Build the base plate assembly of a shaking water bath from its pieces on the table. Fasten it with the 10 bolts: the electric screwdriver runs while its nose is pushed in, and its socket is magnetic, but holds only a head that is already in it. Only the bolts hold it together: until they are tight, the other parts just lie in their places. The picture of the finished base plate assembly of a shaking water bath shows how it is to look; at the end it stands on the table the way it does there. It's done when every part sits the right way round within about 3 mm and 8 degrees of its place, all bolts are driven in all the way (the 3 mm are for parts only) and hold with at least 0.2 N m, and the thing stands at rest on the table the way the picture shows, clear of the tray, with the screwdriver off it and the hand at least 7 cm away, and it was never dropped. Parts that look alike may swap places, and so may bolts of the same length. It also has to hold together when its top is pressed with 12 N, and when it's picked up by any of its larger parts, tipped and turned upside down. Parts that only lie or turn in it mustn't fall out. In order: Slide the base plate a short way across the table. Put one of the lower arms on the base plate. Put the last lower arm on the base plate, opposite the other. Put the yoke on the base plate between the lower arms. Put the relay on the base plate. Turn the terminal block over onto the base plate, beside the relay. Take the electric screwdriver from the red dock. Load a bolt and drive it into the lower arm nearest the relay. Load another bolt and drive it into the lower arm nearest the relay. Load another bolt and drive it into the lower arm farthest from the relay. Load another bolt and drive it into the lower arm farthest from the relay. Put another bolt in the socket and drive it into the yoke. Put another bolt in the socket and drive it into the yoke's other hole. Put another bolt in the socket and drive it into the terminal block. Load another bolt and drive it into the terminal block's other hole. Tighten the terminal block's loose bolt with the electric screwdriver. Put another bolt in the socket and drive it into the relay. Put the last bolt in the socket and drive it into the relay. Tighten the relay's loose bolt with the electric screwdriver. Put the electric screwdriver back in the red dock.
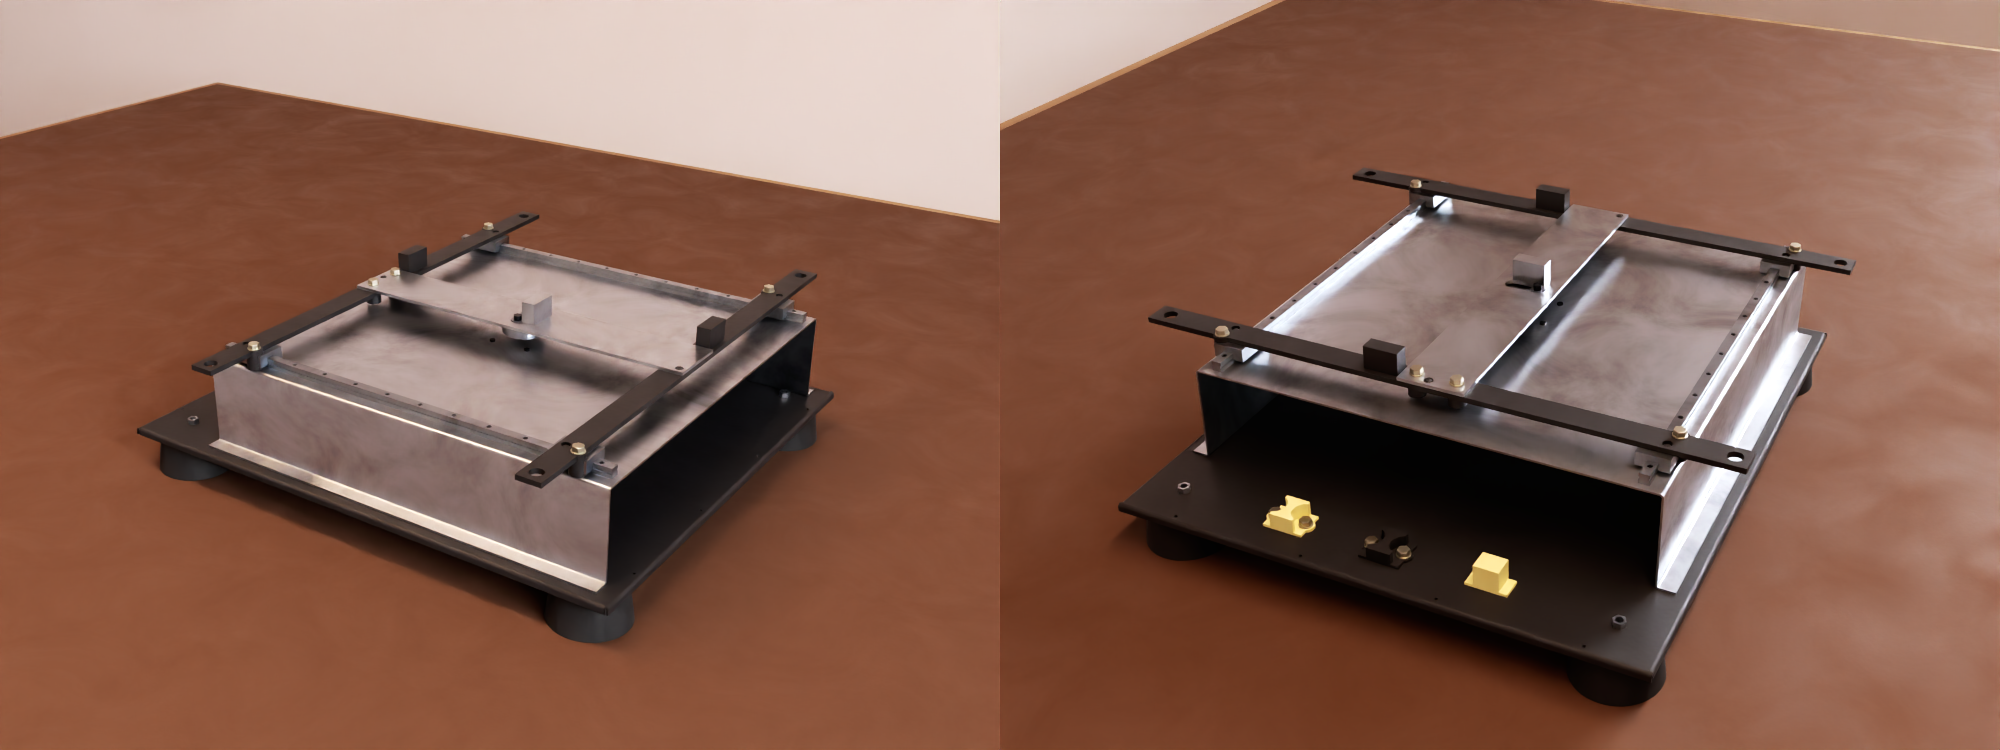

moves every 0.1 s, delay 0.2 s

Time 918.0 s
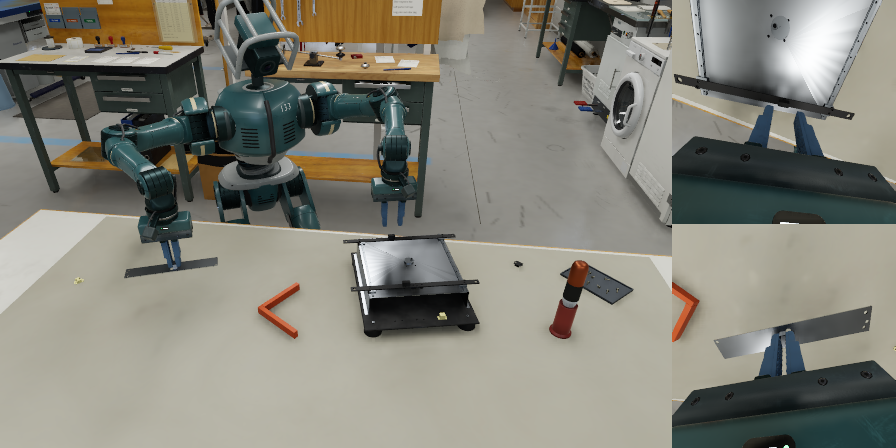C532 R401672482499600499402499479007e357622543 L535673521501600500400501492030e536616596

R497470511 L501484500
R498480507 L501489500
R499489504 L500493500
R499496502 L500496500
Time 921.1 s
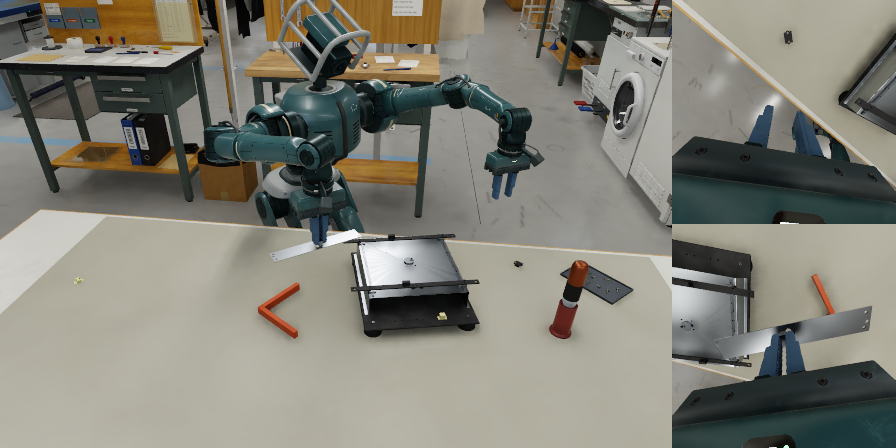C532 R489656476498600500411498455007e430615521 L612665542501600501405501467030e592613614

hold
hold
hold
hold
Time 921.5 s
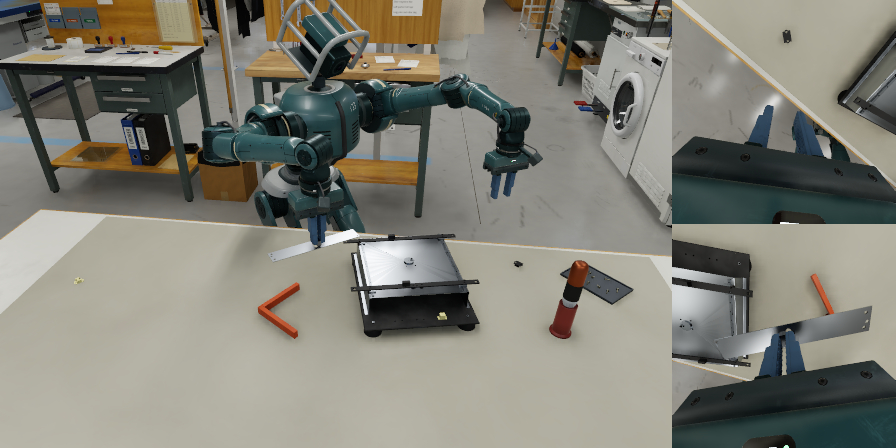C532 R488656476499600500411499455007e429615521 L611665542501600501405501468030e592613614

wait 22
R502500501500499500500
R506501502500498500500
R514503506500494500500
R525504510500489500500
R535506514500483500500
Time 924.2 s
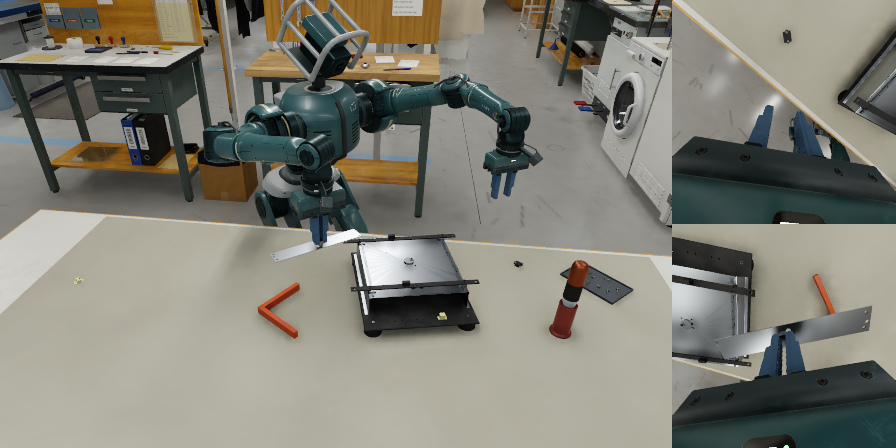C532 R491656477499600500412499452007e431615521 L611665542501600501405501468030e592613614

R542508518500478500500
R547508521500474500500
R550508522500471500500
R549508521500469499500
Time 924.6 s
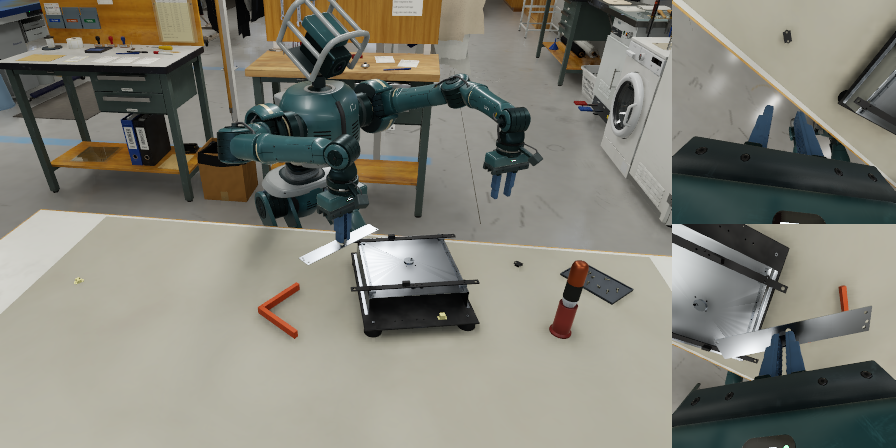C532 R507659484499600499431499428007e442615520 L611665542501600501405501468030e592613614

R545510521500468499500
R542512520500469499500
R542516519500471500500
R541520516500473500500
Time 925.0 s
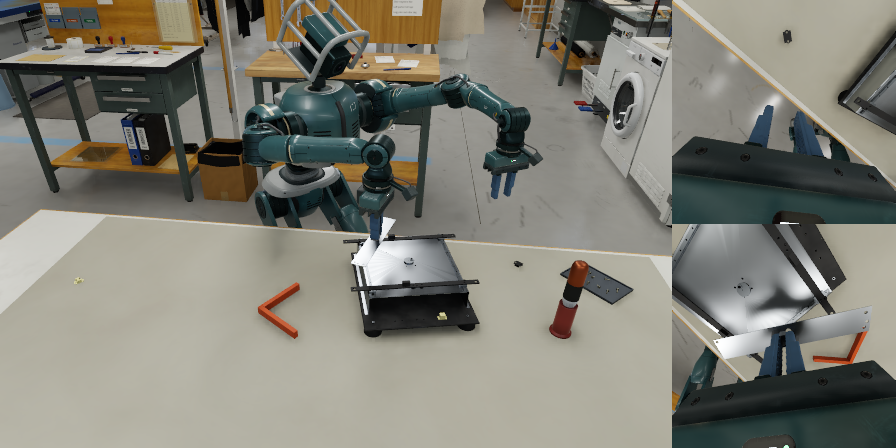C532 R526663493500600499469499405007e457617520 L611665542501600501405501468030e592613614

R536524514499477500500
R527526510499483499500
R518526507500489499500
R510521503500494500500
